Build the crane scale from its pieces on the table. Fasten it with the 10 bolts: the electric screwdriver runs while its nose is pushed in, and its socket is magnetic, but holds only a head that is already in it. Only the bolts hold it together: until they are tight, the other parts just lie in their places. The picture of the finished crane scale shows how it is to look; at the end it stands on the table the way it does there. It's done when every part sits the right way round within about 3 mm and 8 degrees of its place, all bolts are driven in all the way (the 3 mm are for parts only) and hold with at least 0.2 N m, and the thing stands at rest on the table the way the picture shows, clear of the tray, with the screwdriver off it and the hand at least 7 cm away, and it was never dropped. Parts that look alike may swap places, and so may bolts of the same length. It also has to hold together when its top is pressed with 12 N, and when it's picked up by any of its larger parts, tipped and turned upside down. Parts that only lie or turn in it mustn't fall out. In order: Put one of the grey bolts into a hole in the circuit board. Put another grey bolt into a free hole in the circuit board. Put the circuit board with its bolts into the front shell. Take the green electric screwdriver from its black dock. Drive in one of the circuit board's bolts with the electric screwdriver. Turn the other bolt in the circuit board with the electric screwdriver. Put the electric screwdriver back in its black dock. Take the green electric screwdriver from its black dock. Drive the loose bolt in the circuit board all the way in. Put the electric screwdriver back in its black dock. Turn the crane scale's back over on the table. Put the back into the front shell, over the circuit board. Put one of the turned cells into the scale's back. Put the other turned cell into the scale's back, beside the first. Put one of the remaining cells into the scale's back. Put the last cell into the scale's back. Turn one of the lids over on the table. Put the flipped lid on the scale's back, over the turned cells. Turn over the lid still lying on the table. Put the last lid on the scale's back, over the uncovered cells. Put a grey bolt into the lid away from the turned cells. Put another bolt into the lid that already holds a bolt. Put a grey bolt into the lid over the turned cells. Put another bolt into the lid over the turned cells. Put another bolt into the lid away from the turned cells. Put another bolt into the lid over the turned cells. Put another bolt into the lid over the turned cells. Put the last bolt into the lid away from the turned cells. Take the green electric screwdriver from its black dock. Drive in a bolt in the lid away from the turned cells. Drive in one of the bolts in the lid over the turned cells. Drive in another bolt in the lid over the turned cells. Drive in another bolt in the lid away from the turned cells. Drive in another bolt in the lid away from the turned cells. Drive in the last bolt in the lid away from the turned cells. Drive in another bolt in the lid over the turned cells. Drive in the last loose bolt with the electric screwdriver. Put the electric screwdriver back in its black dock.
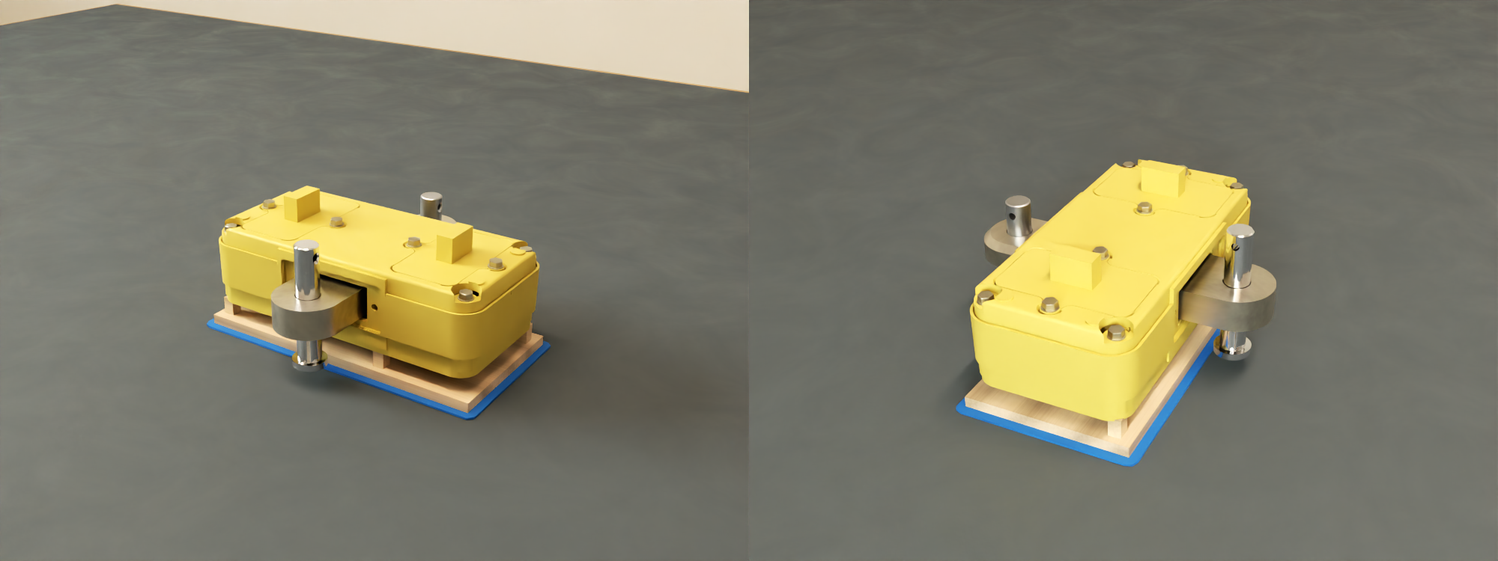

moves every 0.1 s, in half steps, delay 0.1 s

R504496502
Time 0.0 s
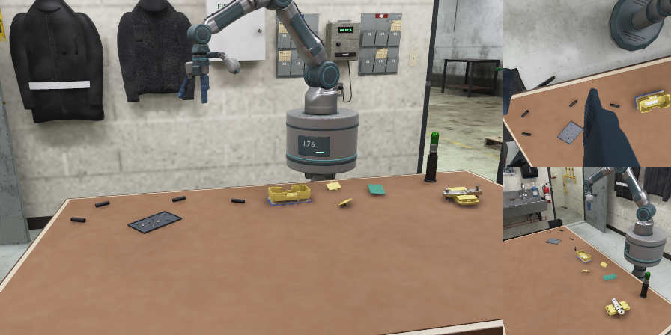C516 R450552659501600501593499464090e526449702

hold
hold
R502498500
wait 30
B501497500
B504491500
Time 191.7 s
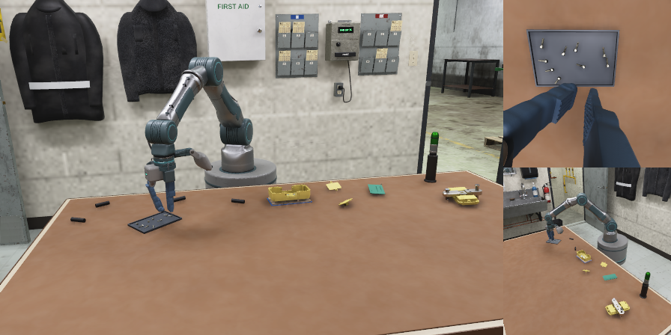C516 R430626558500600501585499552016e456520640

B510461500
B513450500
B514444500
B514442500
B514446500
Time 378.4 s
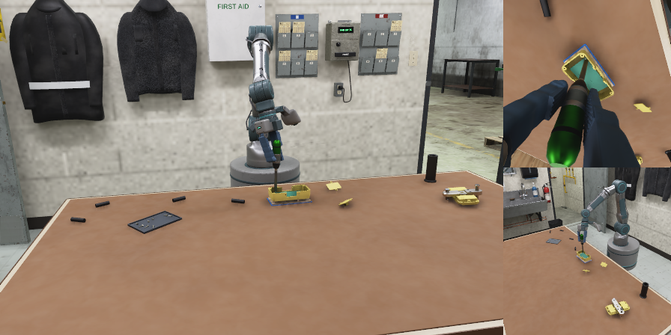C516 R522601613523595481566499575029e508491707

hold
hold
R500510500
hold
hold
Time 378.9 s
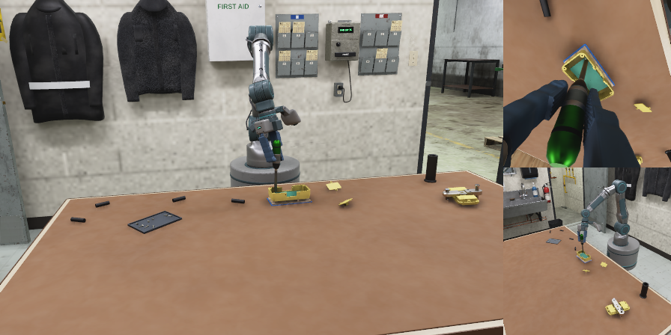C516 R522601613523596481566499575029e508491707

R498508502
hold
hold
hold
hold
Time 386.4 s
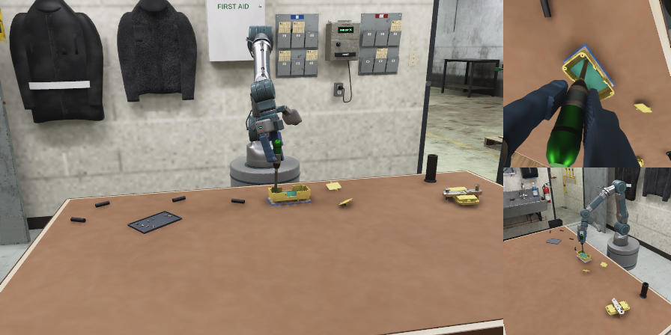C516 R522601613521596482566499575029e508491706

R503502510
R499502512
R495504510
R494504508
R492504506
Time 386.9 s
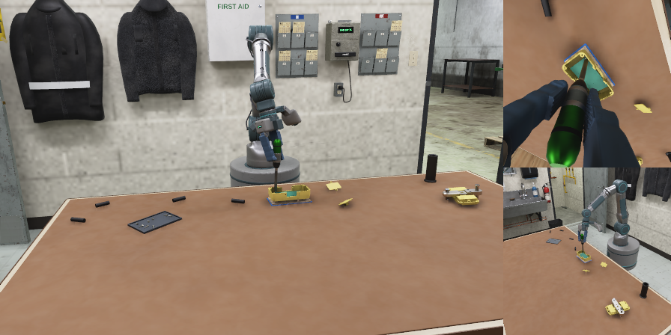C516 R522601614522595479566501575029e508491709

R490504503
R490504499
R492504496
R494504494
R498504492
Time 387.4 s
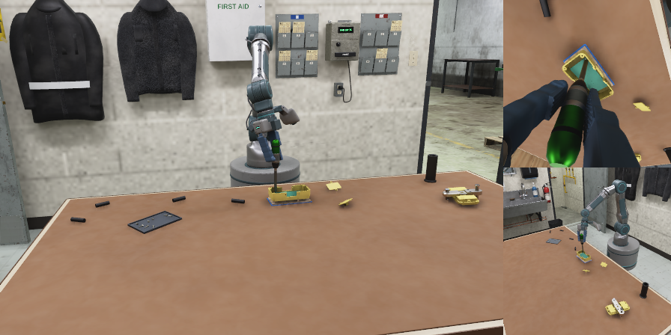C516 R521600613524595482566498575029e508491708

R502504492
R506504494
R508502498
R508502500
R508502504
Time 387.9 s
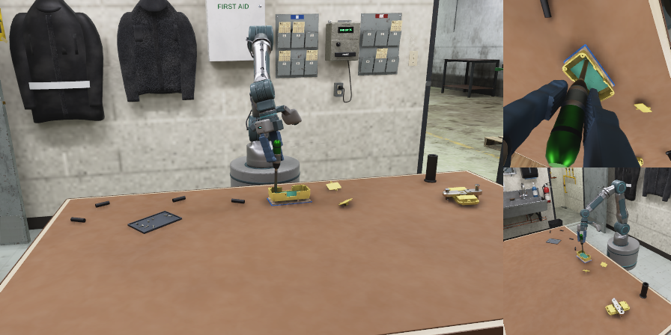C516 R522601612521596483566499575029e508491706

R508502508
R504502508
R498502504
R494502502
hold
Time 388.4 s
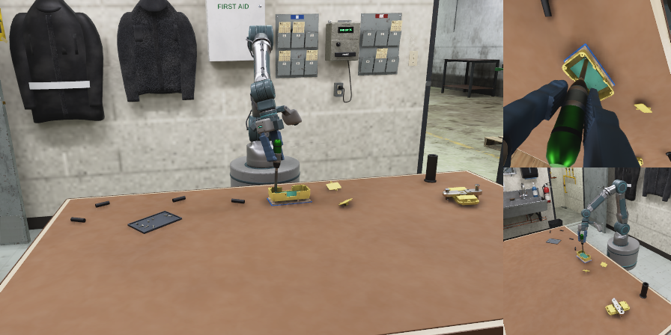C516 R522600613522596481566500575029e508491708

R496502502
hold
hold
hold
R498504502
R498506502
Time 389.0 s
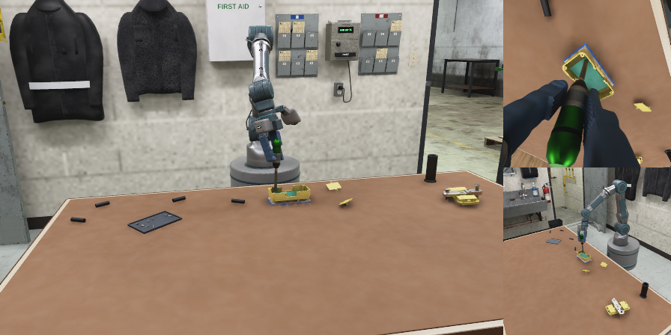C516 R522600613523595481566499575029e508491708

R498508502
hold
R498506502
R498508502
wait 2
R500508502
R500510502
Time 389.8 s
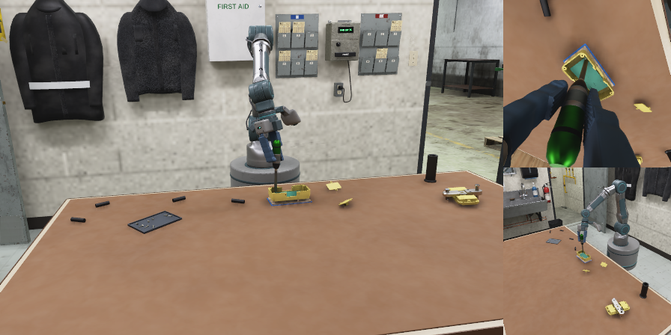C516 R522601613523595481566499575029e508491707

hold
R498508502
hold
hold
hold
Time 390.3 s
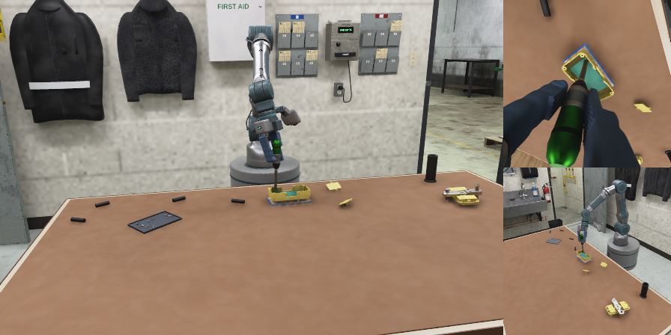C516 R522601613523595481566499575029e508491707

R498510502
hold
hold
hold
hold
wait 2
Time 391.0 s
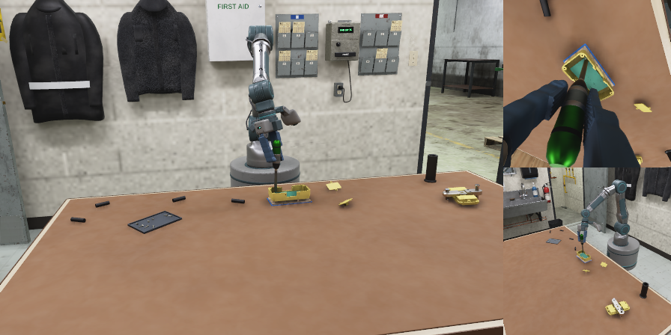C516 R522601613523595481566499575029e508491707

hold
hold
R500508502
hold
hold
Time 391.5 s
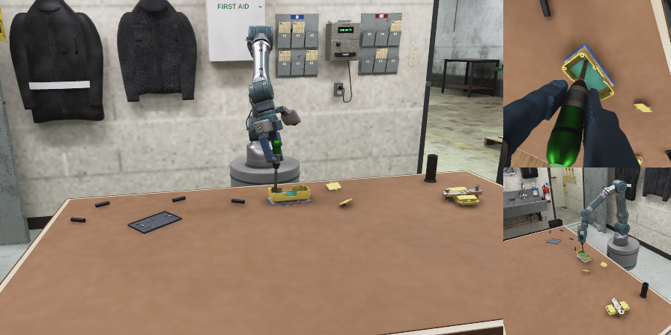C516 R522601613523595481566499575029e508491707

R498510502
hold
hold
R498508502
hold
hold
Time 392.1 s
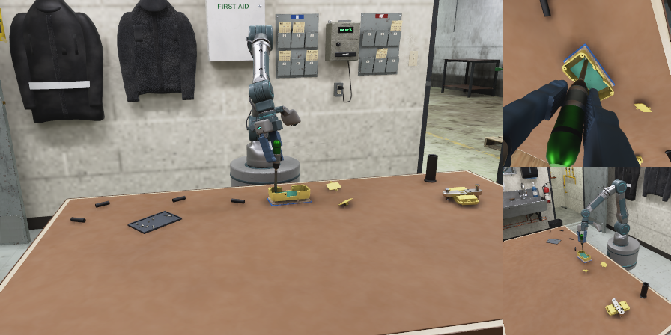C516 R522601613523595481566499575029e508491707

R500510502
hold
hold
R498508502
hold
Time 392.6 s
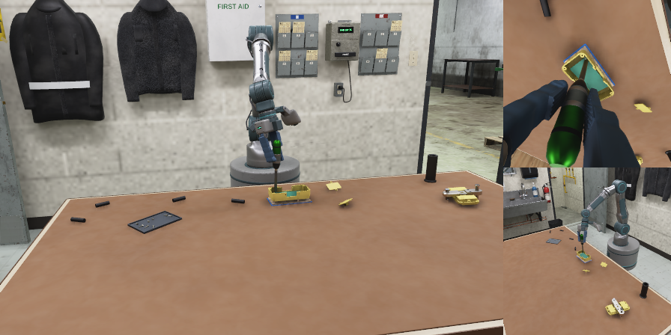C516 R522601613523595481566499575029e508491707

hold
hold
hold
hold
hold
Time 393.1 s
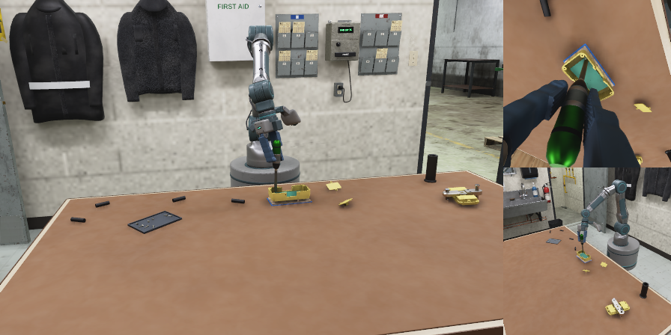C516 R522601613523595481566499575029e508491707

hold
R500504502500496502500
R498500504500494502500
R498498504500492502500
R498496504500492502500
hold
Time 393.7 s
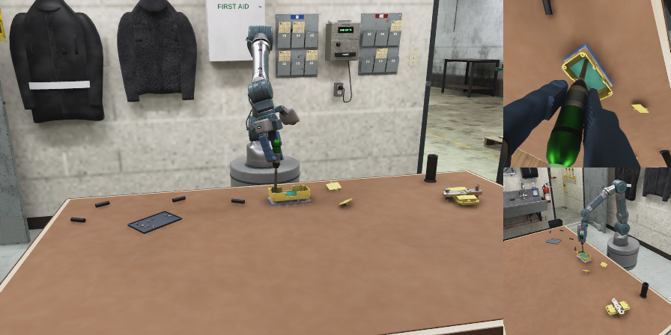C516 R522600613524595482563499578029e508491707

hold
hold
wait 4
R502500502
R500490500
R500476500
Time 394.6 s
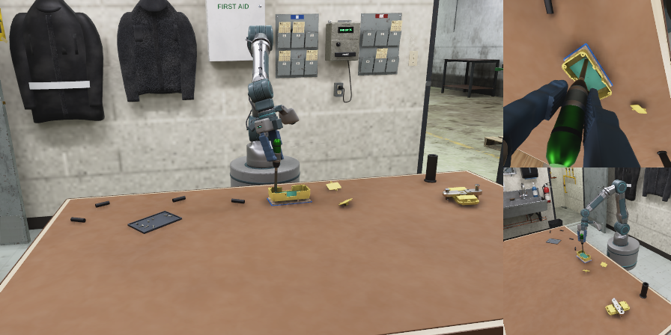C516 R522600613524596482562499579029e508491708

R498476500
hold
R500494502
hold
hold
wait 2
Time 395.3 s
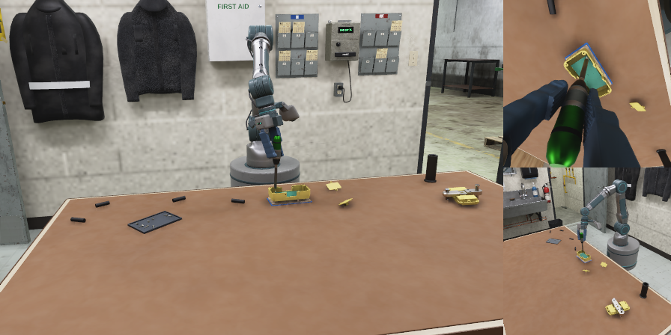C516 R522597613523596482562500579029e508491709

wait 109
R500494502
R500488502
R500480502500494500500
R498474504500484500500
R494476506500466500500
R492482510498446498500
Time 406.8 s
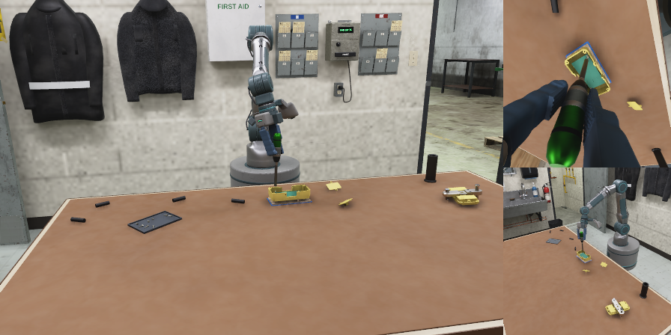C516 R522594613524596484557499582029e508491709

R490486509500432498500
R488488509500424500500
R488492509500422500500
R490494507500422500500
R490496505500422500500
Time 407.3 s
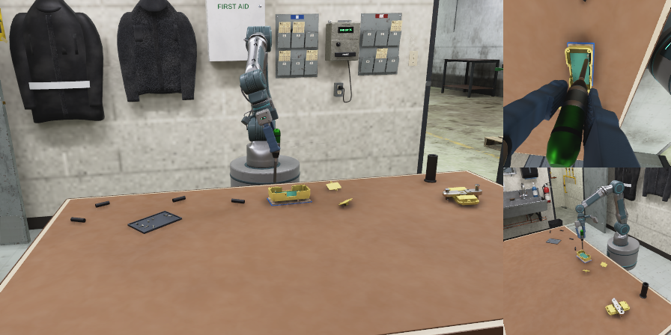C516 R519591615531595501500499600029e506492702

R490498505500420500500
R490498503500424500500
R490496501500428502500
R492496502498442502500
R494496502498458500500
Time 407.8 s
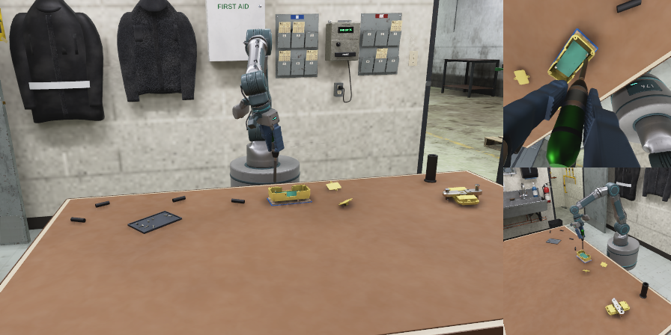C516 R516591615523595521435499576029e506495691

R496496502500478500500
R498498500500492500500
hold
hold
hold
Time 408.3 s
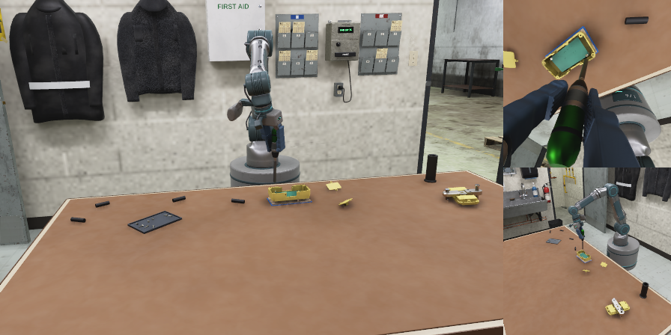C516 R515591615518595525421499562029e507496688

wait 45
R502500504
R506504504
R512508505
R516512505
R514514503
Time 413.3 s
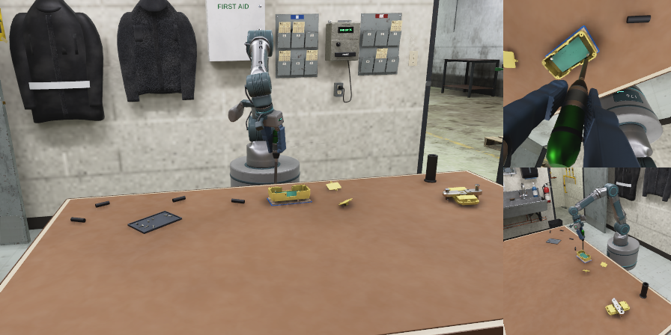C516 R516592615518595525421499562029e507496688

R508512502
R502512502
R500512502
R498510502
R498506502
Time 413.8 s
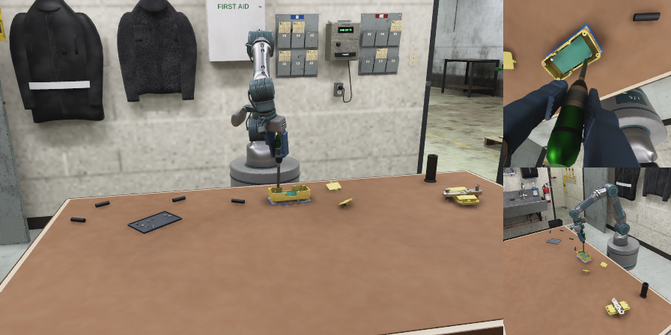C516 R519597615519595525421499562029e508497687

hold
hold
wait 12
R500498502
R500500502
R500502502
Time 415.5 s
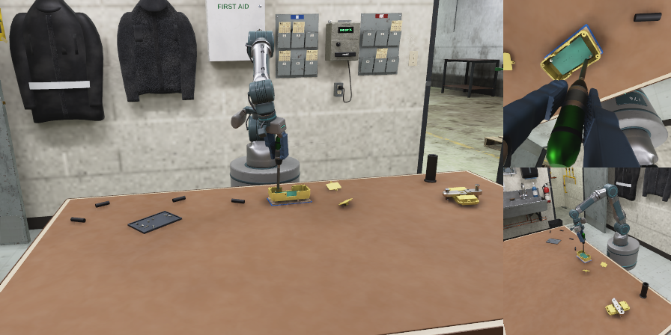C516 R519598615518595525421499562029e508497686

R500502504
R500504504
R500504502
R498504502
hold
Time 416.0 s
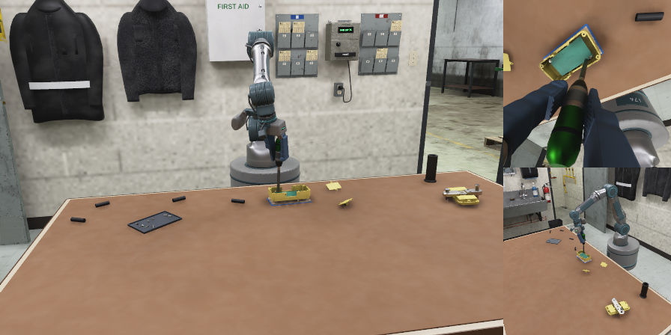C516 R519600615518595525421499562029e508497686

R496498502
R496496502
hold
R496498502
hold
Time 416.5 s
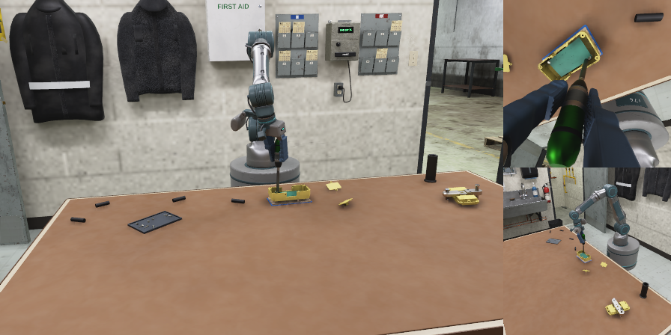C516 R518600615519595525421499562029e508498685

hold
R496496502
hold
R494496502
hold
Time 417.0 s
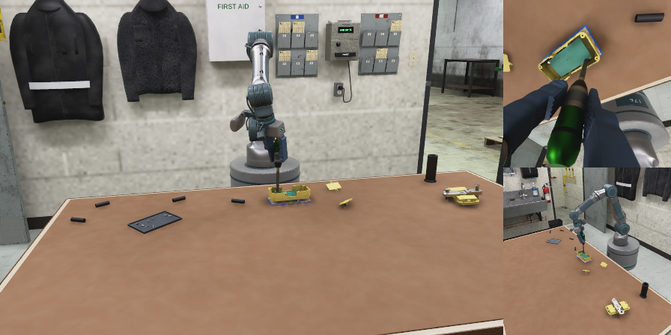C516 R518601615519595525421500562029e507498685

R500496502500500500500
R500496502500500502500
hold
hold
hold
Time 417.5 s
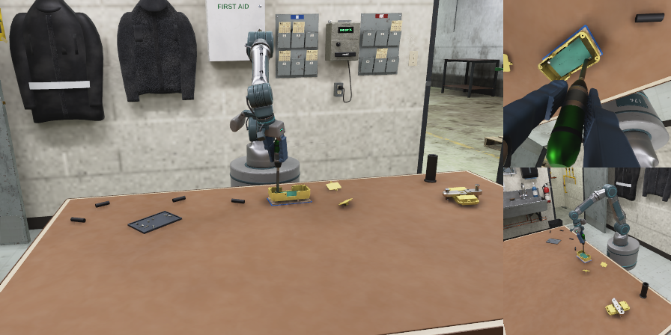C516 R518601615519595525421500562029e507498685

hold
hold
hold
hold
hold
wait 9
